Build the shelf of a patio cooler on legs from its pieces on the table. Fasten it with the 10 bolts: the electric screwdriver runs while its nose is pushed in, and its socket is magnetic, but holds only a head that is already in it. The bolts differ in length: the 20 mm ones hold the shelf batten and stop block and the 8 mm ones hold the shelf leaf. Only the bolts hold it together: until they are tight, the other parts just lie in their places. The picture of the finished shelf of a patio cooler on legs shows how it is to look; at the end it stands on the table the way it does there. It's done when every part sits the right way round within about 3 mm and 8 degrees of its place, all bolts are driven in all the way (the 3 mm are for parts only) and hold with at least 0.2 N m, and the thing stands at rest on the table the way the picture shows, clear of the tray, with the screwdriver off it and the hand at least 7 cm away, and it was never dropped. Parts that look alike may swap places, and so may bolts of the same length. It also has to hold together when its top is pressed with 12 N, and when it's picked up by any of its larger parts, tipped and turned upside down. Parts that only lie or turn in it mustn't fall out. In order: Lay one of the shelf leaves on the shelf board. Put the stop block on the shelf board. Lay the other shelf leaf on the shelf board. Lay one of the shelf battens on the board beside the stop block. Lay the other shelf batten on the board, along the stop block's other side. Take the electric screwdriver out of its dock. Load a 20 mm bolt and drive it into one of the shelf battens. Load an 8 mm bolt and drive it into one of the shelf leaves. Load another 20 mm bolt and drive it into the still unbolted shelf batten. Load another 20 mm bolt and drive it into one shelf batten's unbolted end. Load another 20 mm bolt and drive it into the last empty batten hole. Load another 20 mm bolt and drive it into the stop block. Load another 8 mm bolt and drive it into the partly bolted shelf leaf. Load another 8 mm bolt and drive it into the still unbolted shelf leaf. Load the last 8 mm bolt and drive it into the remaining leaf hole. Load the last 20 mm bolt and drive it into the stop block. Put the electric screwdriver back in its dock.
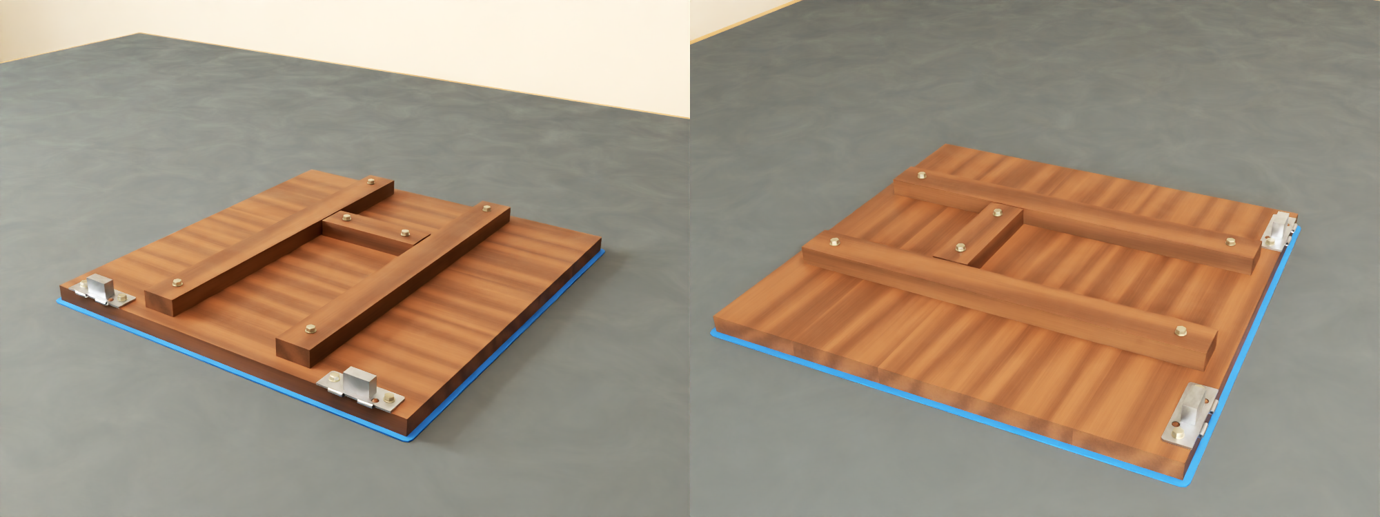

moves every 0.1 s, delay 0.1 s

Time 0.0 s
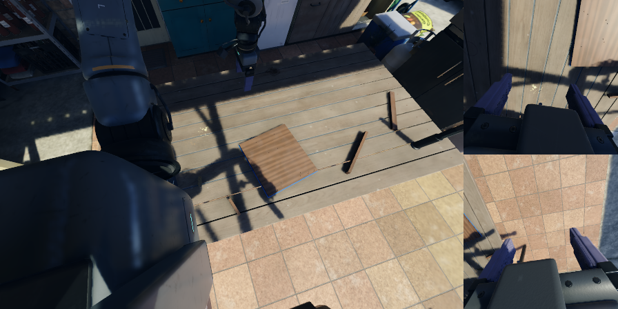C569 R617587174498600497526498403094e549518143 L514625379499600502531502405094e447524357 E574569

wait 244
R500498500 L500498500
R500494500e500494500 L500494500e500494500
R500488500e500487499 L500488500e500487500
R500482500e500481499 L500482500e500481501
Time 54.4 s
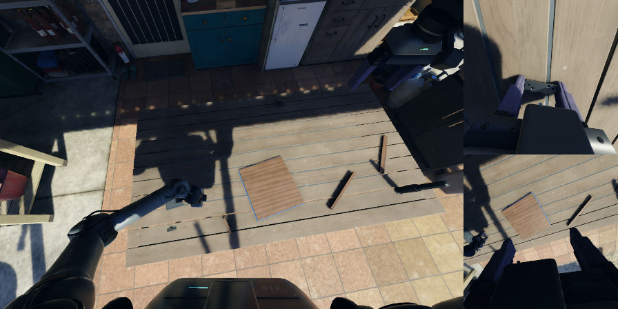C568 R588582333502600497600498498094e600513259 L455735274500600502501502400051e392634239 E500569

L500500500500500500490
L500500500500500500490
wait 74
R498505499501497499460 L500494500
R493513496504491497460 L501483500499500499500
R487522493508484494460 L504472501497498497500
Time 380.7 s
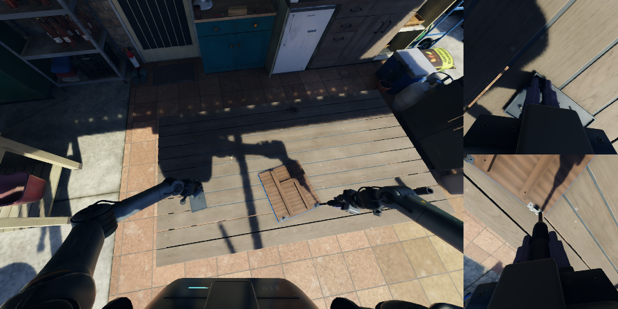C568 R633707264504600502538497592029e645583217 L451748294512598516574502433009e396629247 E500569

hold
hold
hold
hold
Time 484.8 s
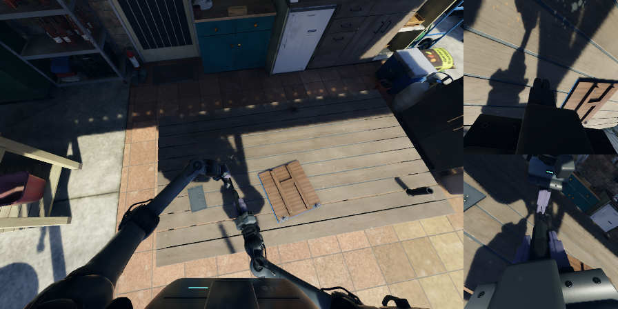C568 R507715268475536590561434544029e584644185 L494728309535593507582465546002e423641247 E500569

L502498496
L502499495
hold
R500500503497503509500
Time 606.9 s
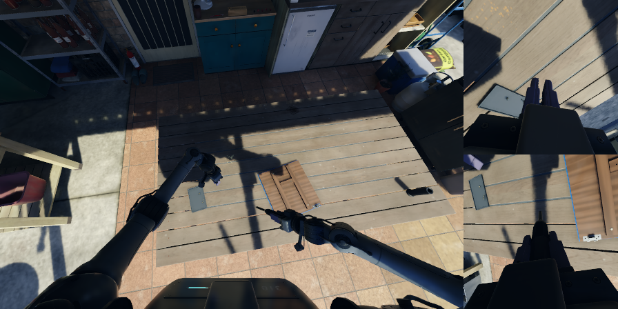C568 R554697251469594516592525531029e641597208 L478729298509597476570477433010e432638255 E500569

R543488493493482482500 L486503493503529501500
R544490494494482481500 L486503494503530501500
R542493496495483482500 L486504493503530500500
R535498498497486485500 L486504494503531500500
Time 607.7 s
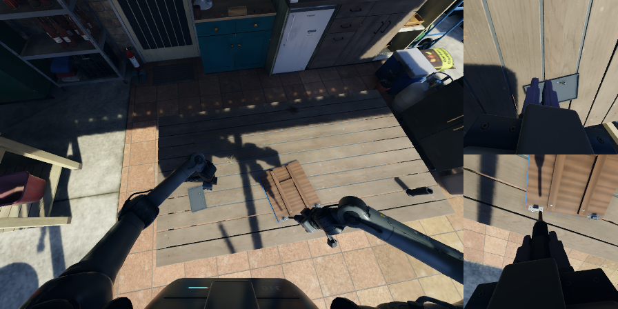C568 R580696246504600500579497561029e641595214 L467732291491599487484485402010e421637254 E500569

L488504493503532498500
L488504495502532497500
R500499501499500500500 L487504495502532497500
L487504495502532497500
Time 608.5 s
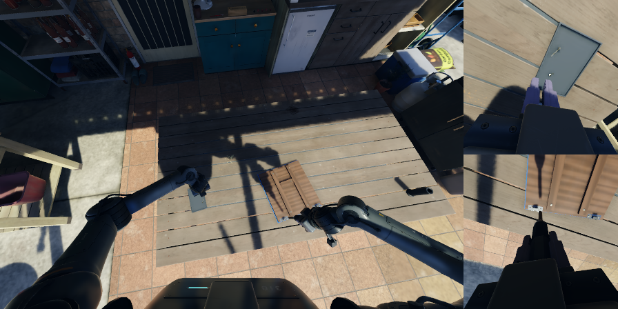C568 R580696246504600499579498561029e641596214 L456735284494600500408495461010e402630252 E500569

L489503494500532497500
L489504492499532497500
L489505493499531496500
L489507494499529497500
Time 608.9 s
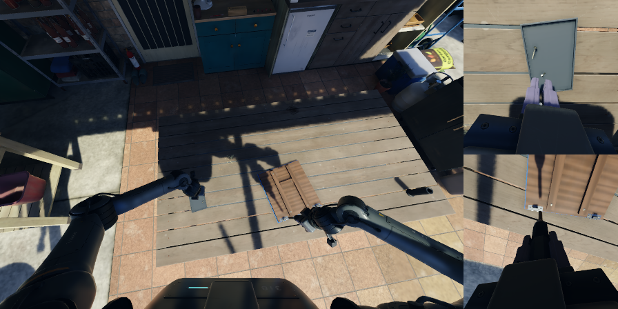C568 R580696246504600499579498561029e641596214 L450737280500600501400500509010e395625253 E500569

L492511495499522498500
L497516497499512499500
L499514499
L500506500500501500500
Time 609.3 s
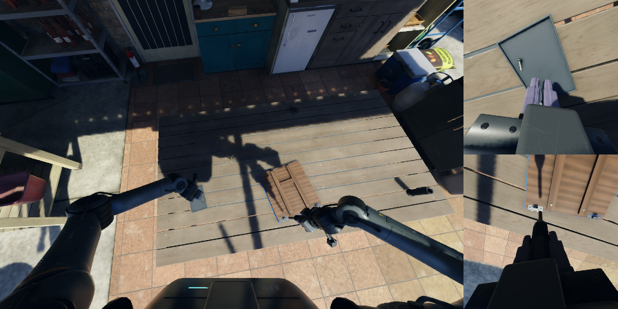C568 R580696246504600499579498561029e641596214 L447742279501600499405501530010e396625254 E500569

hold
hold
hold
hold
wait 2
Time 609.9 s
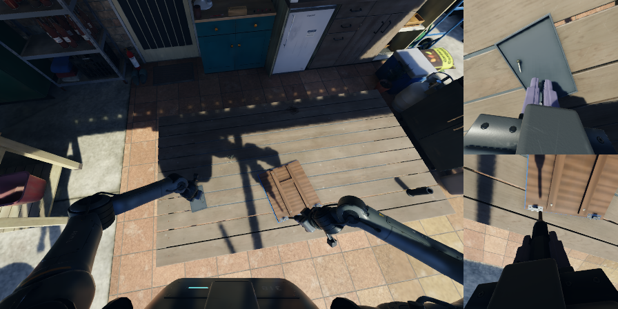C568 R580696247504600499579498561029e641596214 L447742279501600499405501530010e396625254 E500569

hold
hold
hold
hold
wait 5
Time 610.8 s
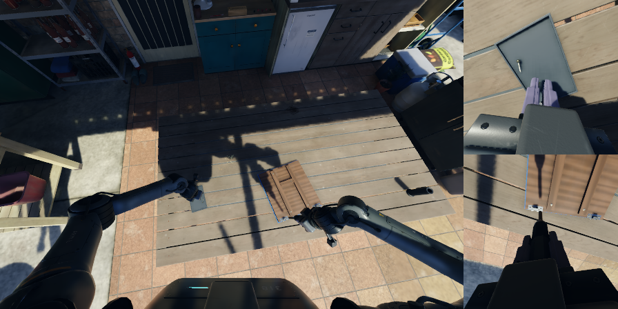C568 R580696246504600499579498561029e641596214 L447742279501600499405501530010e396625254 E500569

hold
hold
hold
hold
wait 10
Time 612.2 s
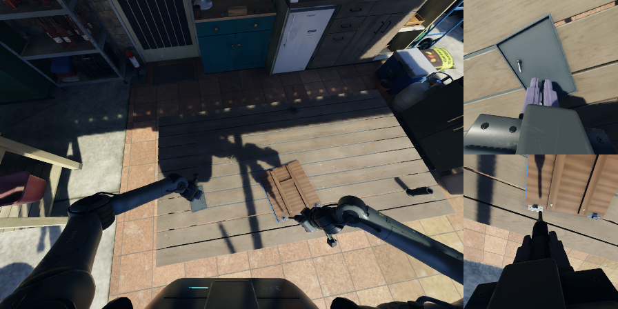C568 R580696246504600499579498561029e641596214 L447742279501600499405501530010e396625254 E500569

hold
hold
hold
hold
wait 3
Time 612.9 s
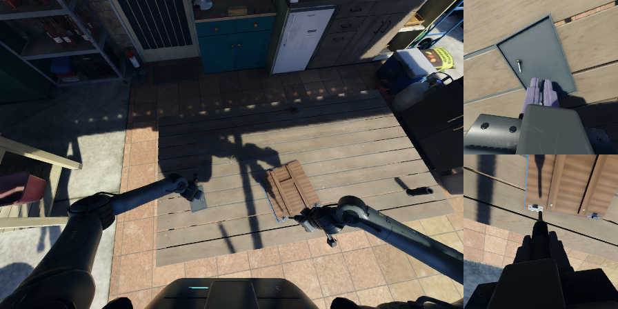C568 R580696246504600499579498561029e641596214 L447742279501600499405501530010e396625254 E500569

hold
hold
hold
hold
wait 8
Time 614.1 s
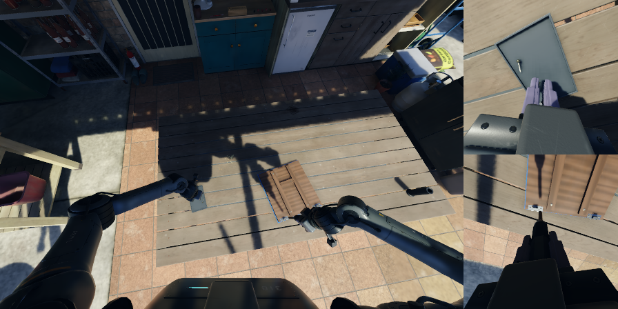C568 R580696246504600499579498561029e641596214 L447742279501600499405501530010e396625254 E500569

hold
hold
hold
hold
hold
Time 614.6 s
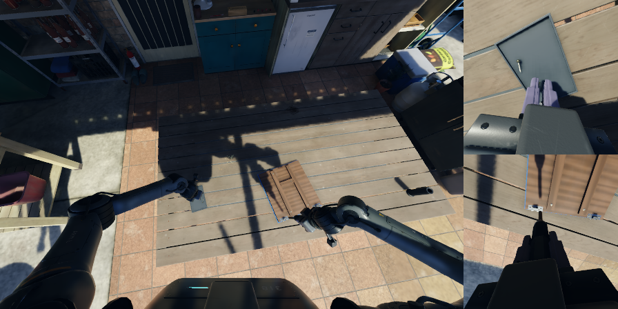C568 R580696246504600499579498561029e641596214 L447742279501600499405501530010e396625254 E500569

hold
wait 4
R500501500 L500502500500501500500
R501509500 L499507501500505500500
R502515500 L498512502500509500500
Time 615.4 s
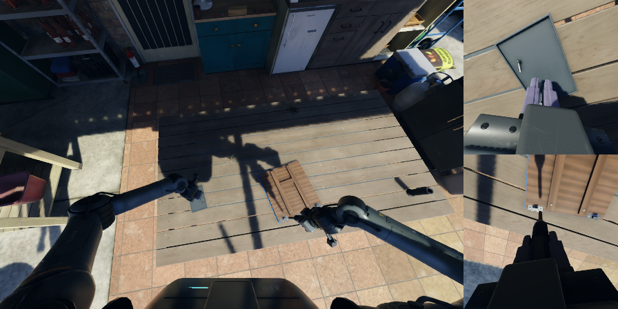C568 R580697247504600499579498561029e641597214 L447743279501600499405501532010e396625254 E500569

R501517500 L499513501500508499500
R500514501 L500511500500505499500
R500508500 L500506500
R501501500
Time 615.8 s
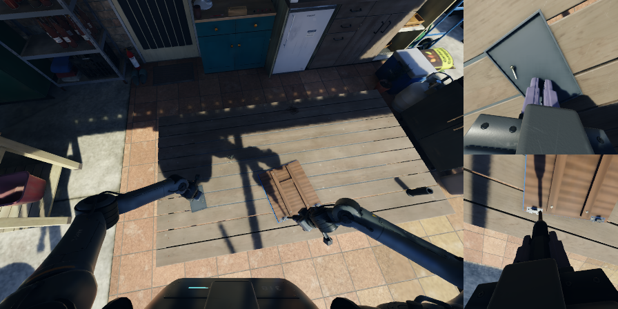C568 R580704247504600499579498561029e640600213 L446748279502600499409502541010e399626254 E500569

hold
hold
hold
hold
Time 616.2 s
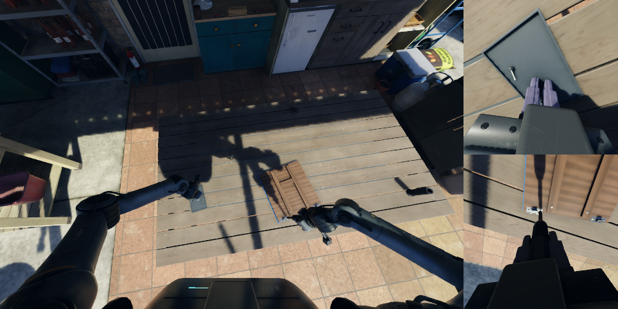C568 R580704247504600499579498561029e640600213 L446748279502600499409502541010e399627254 E500569

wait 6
R500500501
hold
L500501500
L500503500500500500490
R500502501
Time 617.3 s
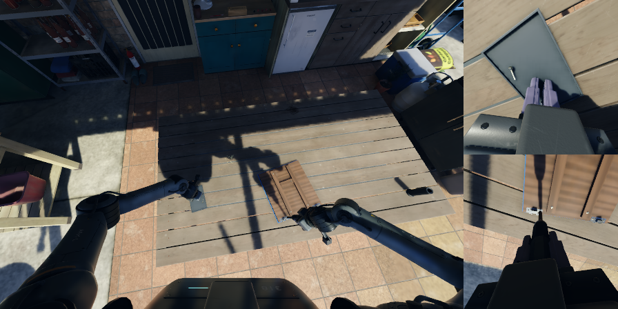C568 R580704247504600499579498561029e639600213 L446749279502600499409502541010e399627254 E500569

R501504501
R500503500
hold
hold
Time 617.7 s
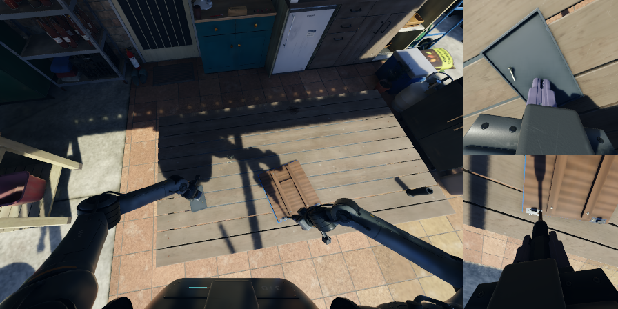C568 R580705247504600499579498561029e639601213 L446749279502600499409502541002e399627254 E500569

hold
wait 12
R500500498
hold
R500501497
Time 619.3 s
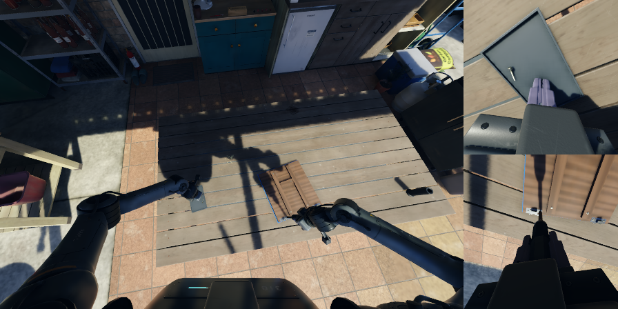C568 R580705247504600499579498561029e639601213 L446749279502600499409502541002e399627254 E500569

hold
hold
R500501499
R500502500
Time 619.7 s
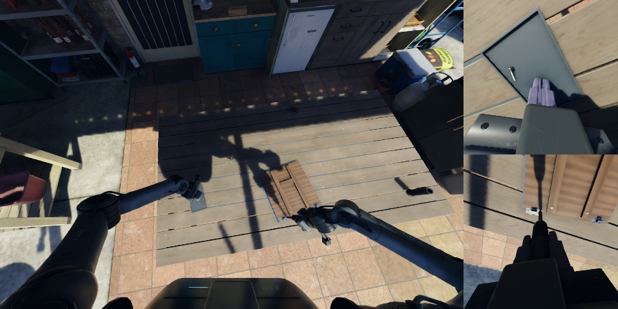C568 R580705247504600500579497561029e639600213 L446749279502600499409502541002e399627254 E500569

hold
hold
R500501500
hold
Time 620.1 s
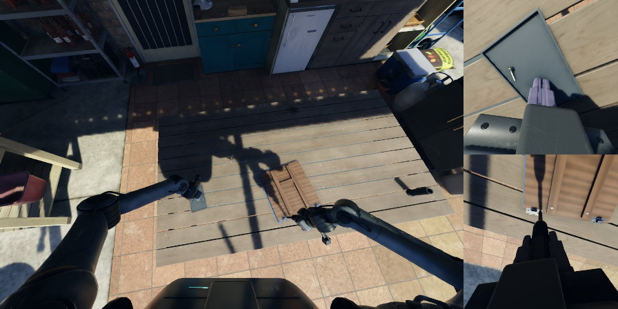C568 R580705247504600499579497561029e639601213 L446749279502600499409502541002e399627254 E500569

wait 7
R500500500
R500498500
R500498500
R500498500
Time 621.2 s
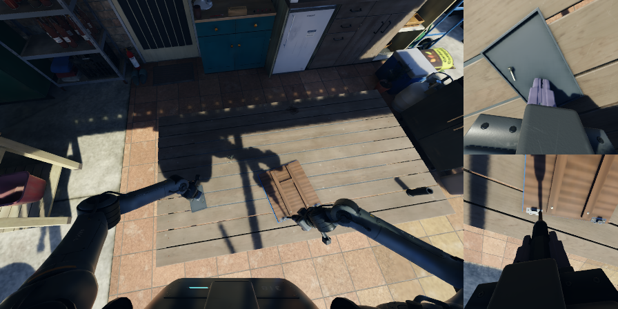C568 R580705247504600499579498561029e639601213 L446749279502600499409502541002e399627254 E500569

hold
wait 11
R501500500
R500502500
R500502499
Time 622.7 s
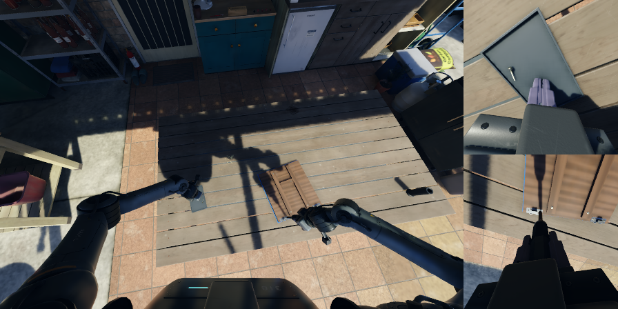C568 R580705247504600499579498561029e639601213 L446749279502600499409502541002e399627254 E500569

hold
hold
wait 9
R498501499
R498500498
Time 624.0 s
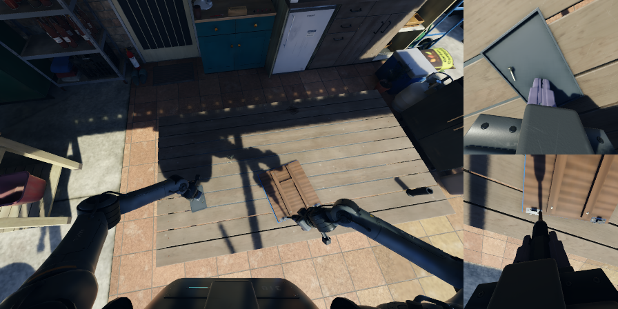C568 R580705247504600499579497561029e639601213 L446749279502600499409502541002e399627254 E500569

R498500498
hold
hold
hold
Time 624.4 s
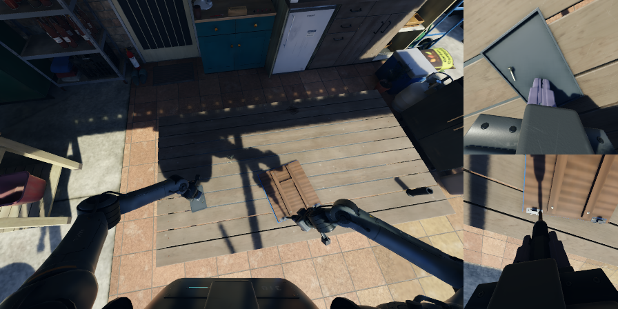C568 R580705247504600499579497561029e639601213 L446749279502600499409502541002e399627254 E500569

R501500500
hold
hold
hold
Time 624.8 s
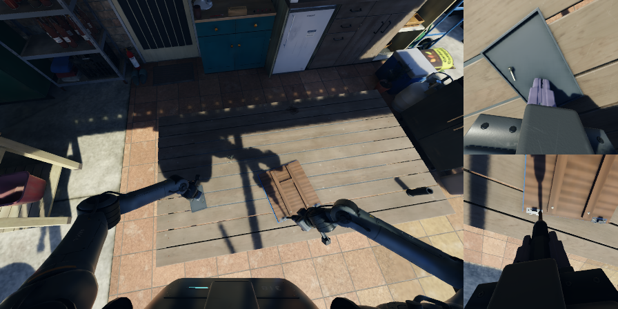C568 R580705247504600499579498561029e639601213 L446749279502600499409502541002e399627254 E500569

hold
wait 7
R500501500
R501504501
R501505500
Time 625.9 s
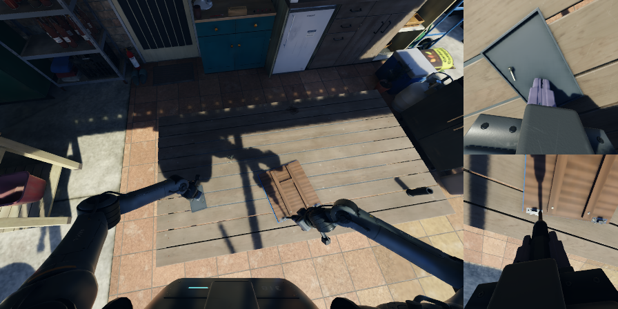C568 R580706247504600499579498561029e639601213 L446749279502600499409502541002e399627254 E500569

R500505500
hold
hold
hold
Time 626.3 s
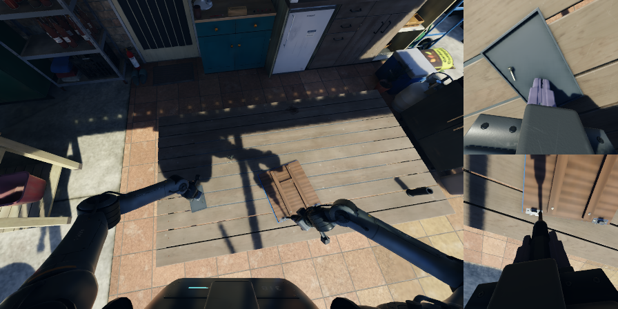C568 R580707247504600499579498561029e639602213 L446749279502600499409502541002e399627254 E500569

R500503500
R500504500
hold
hold
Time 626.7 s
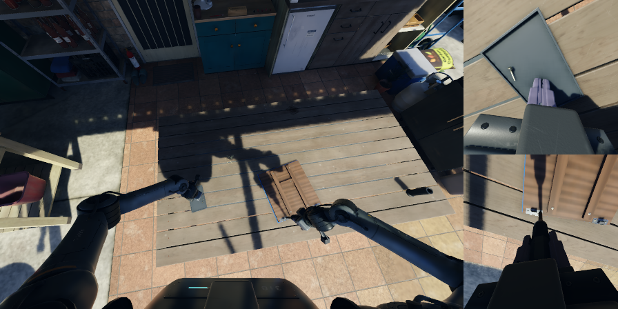C568 R580707247504600498579498561029e639602213 L446749279502600499409502541002e399627254 E500569

hold
hold
R500503499
R500504499
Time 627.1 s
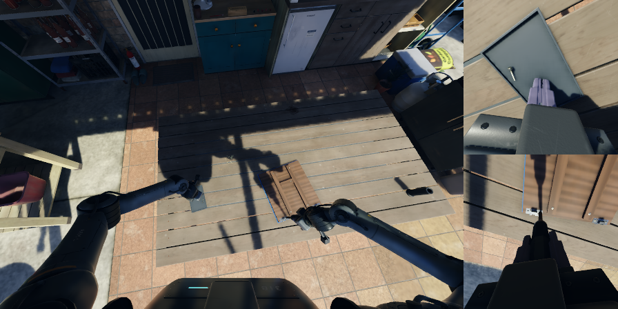C568 R580707247504600498579498561029e639602213 L446749279502600499409502541002e399627254 E500569

hold
hold
hold
hold
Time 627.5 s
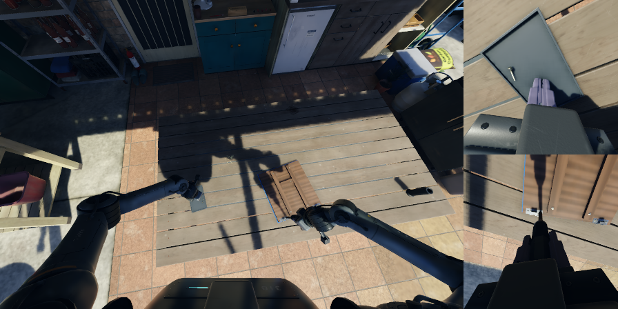C568 R580708247504600499579498561029e639602213 L446749279502600499409502541002e399627254 E500569

hold
hold
hold
R500503500
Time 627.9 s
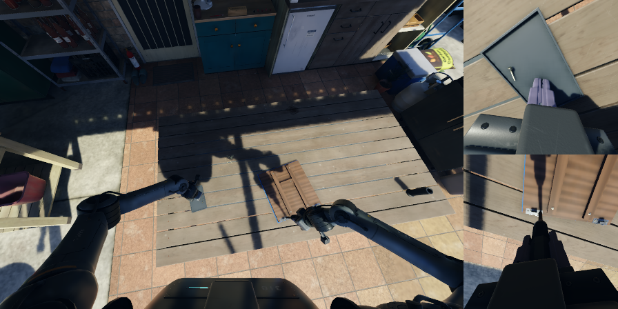C568 R580708247504600499579498561029e639602213 L446749279502600499409502541002e399627254 E500569

hold
R500504500
hold
hold
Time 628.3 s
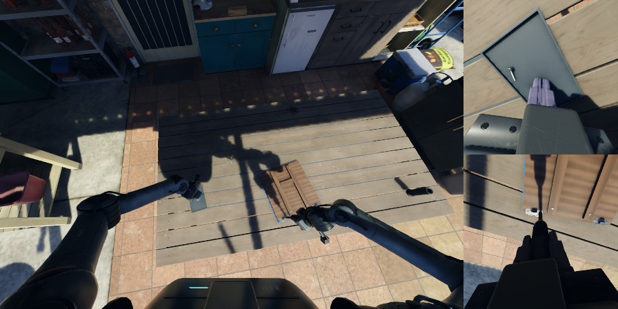C568 R580708247504600498579498561029e638603213 L446749279502600499409502541002e399627254 E500569

hold
hold
hold
hold
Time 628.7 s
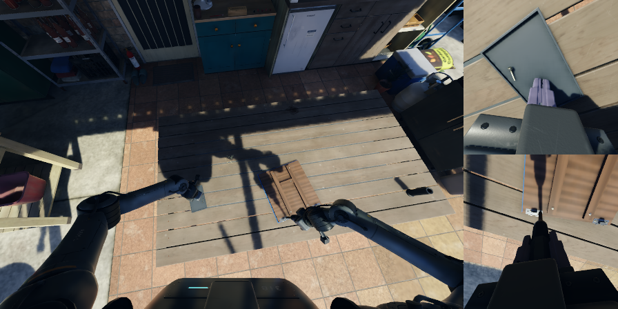C568 R580708247504600498579498561029e638603213 L446749279502600499409502541002e399627254 E500569

Re498504493
hold
hold
hold
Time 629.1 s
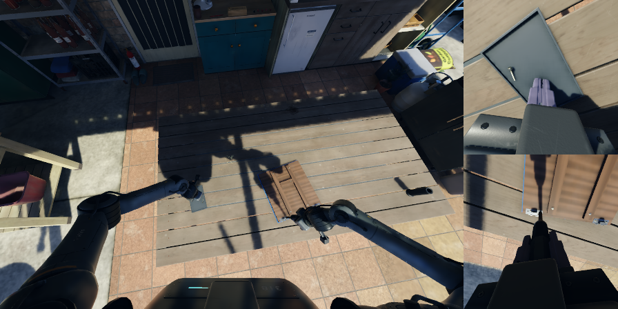C568 R580708247504600498579498561029e638604211 L446749279502600499409502541002e399627254 E500569

hold
hold
hold
hold
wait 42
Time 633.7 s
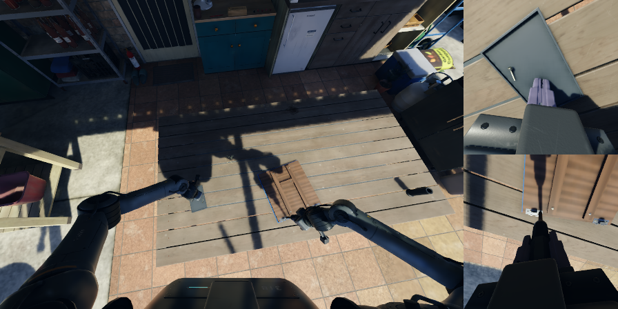C568 R580708247504600498579498561029e638604211 L446749279502600499409502541002e399627254 E500569

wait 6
L500499500
L500490500
L500480501500498501500
L502476504500489501500
L507477506501479501500
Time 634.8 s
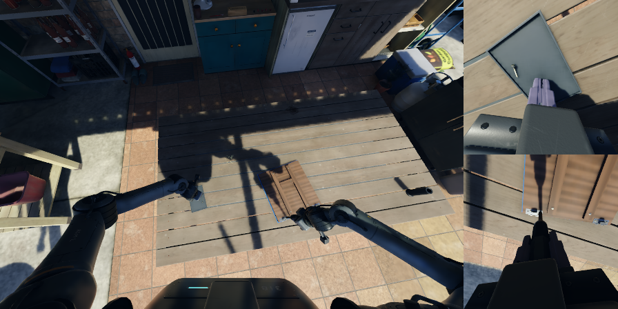C568 R580708247504600499579498561029e638604211 L447743279501600499407501538002e396624254 E500569

L509482506501473503500
L511486508501469503500
L512488509501468503500
L510490508501468504500
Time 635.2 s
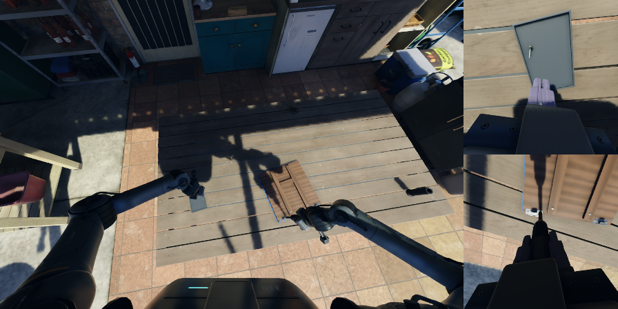C568 R580708247504600498579498561029e638604211 L452736283498600501400498495002e398627253 E500569

L510491508501468504500
L511491508500468503500
L511491508499468503500
L511492508499467504500
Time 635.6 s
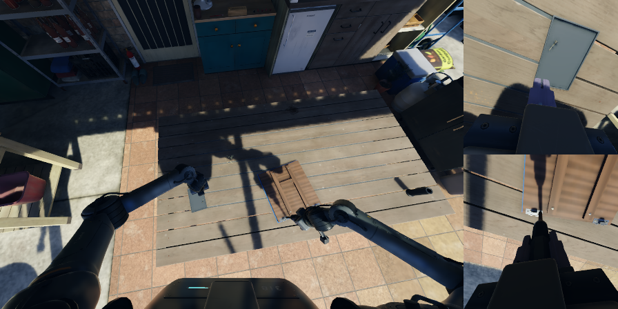C568 R580708247504600499579498561029e638604211 L458731287493600499414493449002e406631254 E500569

L511492507499467504500
R500502500 L511493507499468503500
R500495500 L511494507498468503500
R499486502501500500500 L512494507497468503500
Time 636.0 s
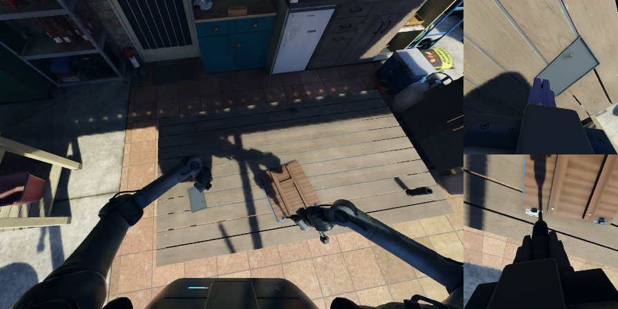C568 R580708247504600499579498561029e638603211 L463728291489599493450489414002e416634255 E500569

R497479512506498500500 L513495508497468502500
R495475523511496499500 L513496508498468502500
R491482527514495499500 L512497506498472502500
R487490528515494500500 L509498505498478501500
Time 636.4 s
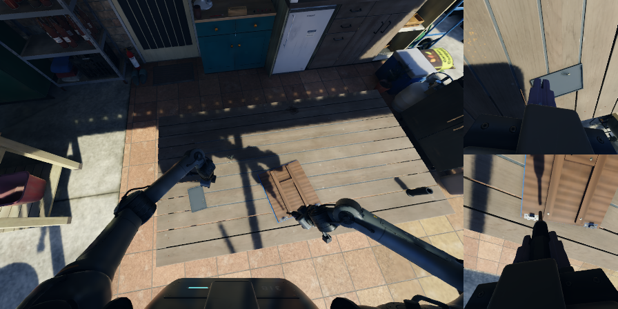C568 R578699254505599510577490564029e640599212 L469726296492598484496484401002e425634258 E500569

R485495527516494500500 L507499504498481501500
R485497526516494500500 L507499504498482500500
R484498519515495500500 L507499503499485500500
R482500513513496500500 L506499503499487500500
